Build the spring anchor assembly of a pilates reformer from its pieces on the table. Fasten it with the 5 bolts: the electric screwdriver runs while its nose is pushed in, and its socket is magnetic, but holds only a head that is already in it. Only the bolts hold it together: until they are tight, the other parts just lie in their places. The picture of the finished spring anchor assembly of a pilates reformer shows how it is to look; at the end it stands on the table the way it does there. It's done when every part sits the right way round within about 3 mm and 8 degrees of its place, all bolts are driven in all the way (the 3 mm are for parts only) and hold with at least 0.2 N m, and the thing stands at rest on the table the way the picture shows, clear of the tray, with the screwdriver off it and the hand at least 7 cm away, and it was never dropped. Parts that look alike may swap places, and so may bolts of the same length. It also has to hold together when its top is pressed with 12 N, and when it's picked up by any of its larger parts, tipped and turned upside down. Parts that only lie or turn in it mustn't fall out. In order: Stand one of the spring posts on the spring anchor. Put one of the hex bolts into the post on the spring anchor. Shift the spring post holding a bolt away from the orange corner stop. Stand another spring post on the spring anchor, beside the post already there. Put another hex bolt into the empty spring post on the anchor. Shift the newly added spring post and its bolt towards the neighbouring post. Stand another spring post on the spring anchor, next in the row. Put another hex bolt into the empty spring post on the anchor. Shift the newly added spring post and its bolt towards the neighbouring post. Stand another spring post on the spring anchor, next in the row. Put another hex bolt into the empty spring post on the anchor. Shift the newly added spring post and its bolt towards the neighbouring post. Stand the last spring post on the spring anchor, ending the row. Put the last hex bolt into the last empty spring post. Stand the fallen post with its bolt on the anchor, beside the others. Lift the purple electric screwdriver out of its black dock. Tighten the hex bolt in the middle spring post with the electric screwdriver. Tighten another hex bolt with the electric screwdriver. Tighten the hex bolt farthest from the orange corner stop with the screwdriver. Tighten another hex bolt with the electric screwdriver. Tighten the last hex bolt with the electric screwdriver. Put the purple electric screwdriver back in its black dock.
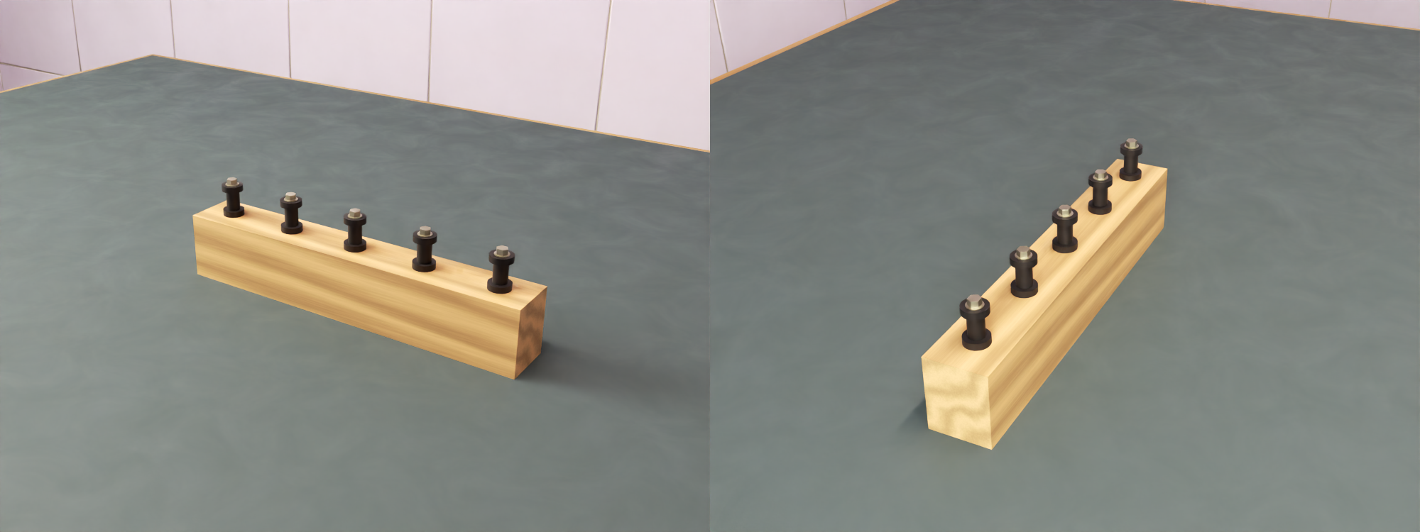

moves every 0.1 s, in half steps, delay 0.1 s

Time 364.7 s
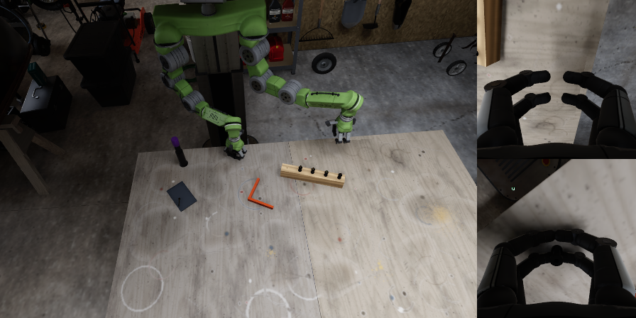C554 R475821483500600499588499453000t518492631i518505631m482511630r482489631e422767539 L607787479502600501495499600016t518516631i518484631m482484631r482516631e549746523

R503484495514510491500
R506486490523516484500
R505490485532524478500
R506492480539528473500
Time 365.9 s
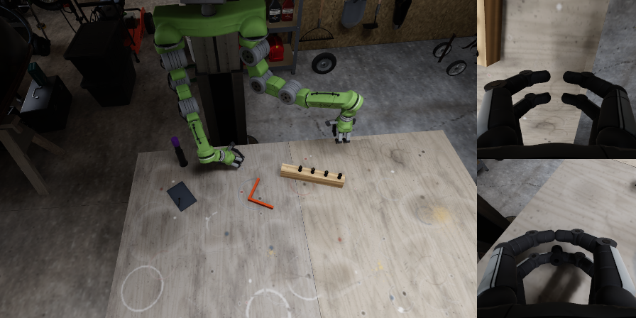C554 R480816476562568539554499416000t518492631i518505631m482511630r482489631e418764524 L607787479502600501495499600016t518516631i518484631m482484631r482516631e549746523

R500506500t500500499i500499499m500500499r500501499
Rt500495500i500505500m500503500r500497500
R498500502500500500500t500491501i500512500m500506500r500494500
Rt500491500i500513500m500506500r500493500
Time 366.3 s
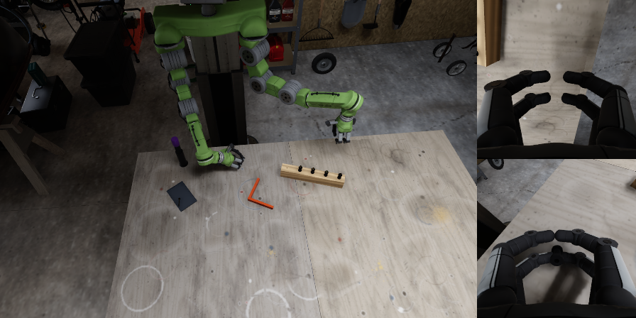C554 R481817476565565539552498415002t518489631i518507631m482513630r482488630e417765524 L607787479502600501495499600016t518516631i518484631m482484631r482516631e549746523

hold
hold
hold
hold
hold
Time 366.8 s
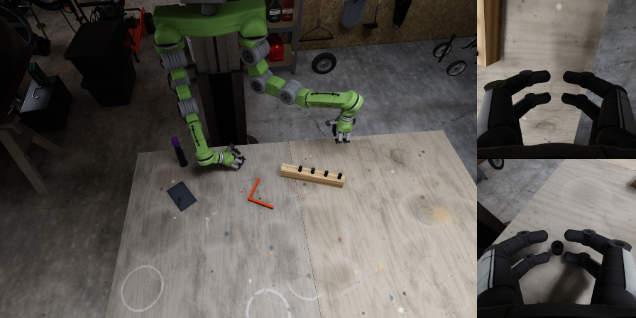C554 R481817476565565539552499415021t518482630i518519631m482518630r482482630e417765524 L607787479502600501495499600016t518516631i518484631m482484631r482516631e549746523

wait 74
R498498502497500505500t500497500i500502500m500503500r500497500
R503498505489500517500
R508500508479500534500t500498500i500502500
R512500509470498550500
R517500511464500557500
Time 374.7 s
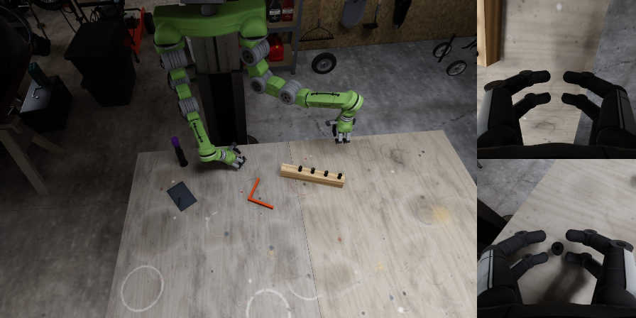C554 R481818476557575534553499415025t518479630i518520631m482521630r482479630e418764526 L607787479502600501495499600016t518516631i518484631m482484631r482516631e549746523

R517502511462500560500
R512506509464500557500
R507510505468500550500
R502512502475500536500
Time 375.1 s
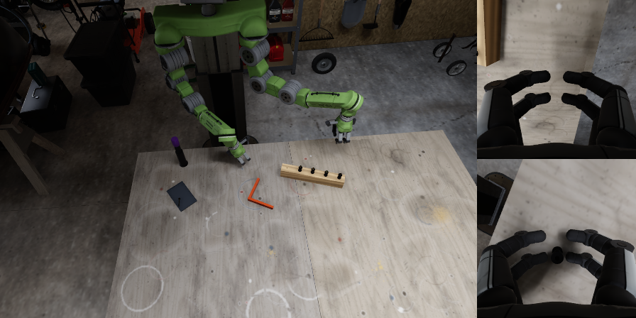C554 R483819477520597512553499415026t518479630i518521631m482521630r482479630e425762531 L607787479502600501495499600016t518516631i518484631m482484631r482516631e549746523

R498512502483500524500
R498506502491500514500
R498502502495500507500
hold
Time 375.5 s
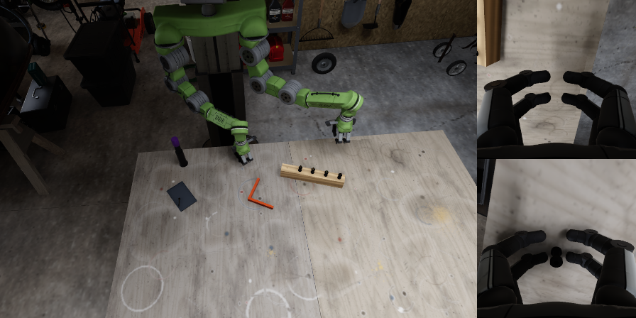C554 R483821477500600499553499415026t518479630i518521631m482521630r482479630e429762531 L607787479502600501495499600016t518516631i518484631m482484631r482516631e549746523

hold
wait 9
Rt500502500i500499500
Rt500506500i500495500m500495500r500505500
hold
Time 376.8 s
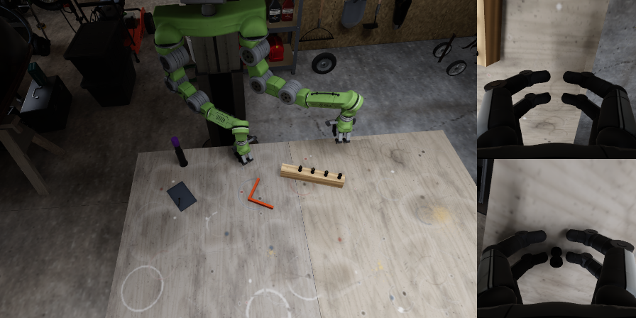C554 R483821477499600498553499415024t518480630i518520631m482521630r482479630e429762531 L607787479502600501495499600016t518516631i518484631m482484631r482516631e549746523

Ri500495500r500505500
Rt500502500i500495500m500495500r500505500
Rt500502500i500495500m500496500r500505500
Rt500502500i500495500m500495500r500505500
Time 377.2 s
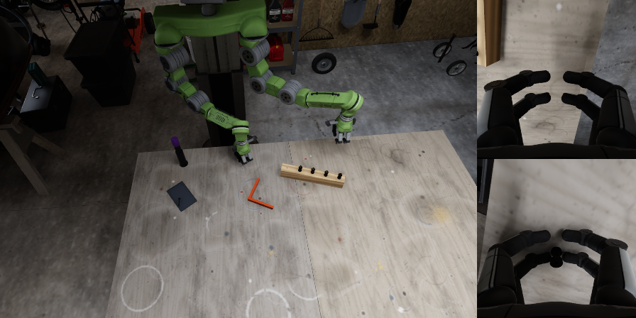C554 R483821477500600498553499415013t518485630i518514631m482515630r482485630e429762531 L607787479502600501495499600016t518516631i518484631m482484631r482516631e549746523

Rt500503500i500495500m500495500r500505500
Rt500504500i500495500m500495500r500499500
Rt500504500i500495500m500501500r500499500
Rt500504500i500495500
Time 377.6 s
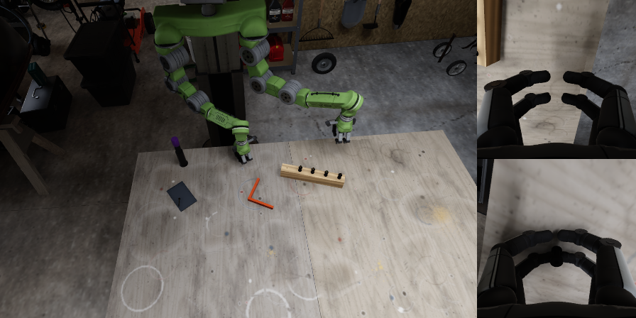C554 R483821477500600498553499415003t518489631i518508631m482511631r482487631e429762531 L607787479502600501495499600016t518516631i518484631m482484631r482516631e549746523

Rt500504500
Rt500504500
Rt500502500m500499500
Rt500501499i500496498m500497499r500503499
Rr500504499
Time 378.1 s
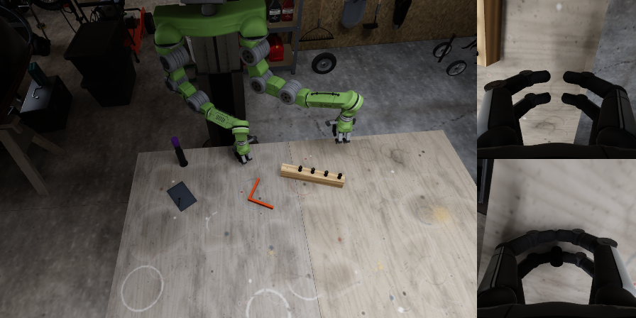C554 R483821477499600498553499415000t518493631i518506632m482513631r482486631e429762531 L607787479502600501495499600016t518516631i518484631m482484631r482516631e549746523

Rm500497499
Rr500503499
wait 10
R498496502502500498500
R498486502503500495500
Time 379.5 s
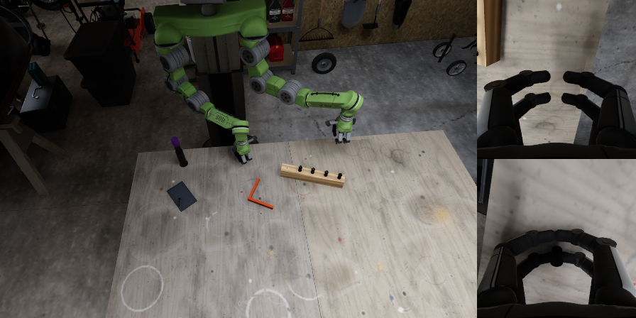C554 R483821477499600498553499415000t518492631i518505631m482512631r482488631e429762531 L607787479502600501495499600016t518516631i518484631m482484631r482516631e549746523

R496480501506500488500
R494484499514500478500
R493490497521500466500
R493490497527500457500
